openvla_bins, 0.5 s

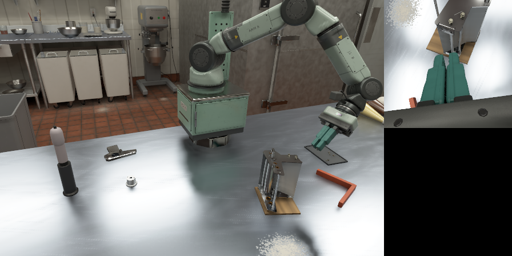R 393 52 805, -65 76 -1, -53 -44 72, 6. Camera 579, 1 -90 -44

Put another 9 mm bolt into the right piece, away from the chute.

77 134 61 93 123 179 0
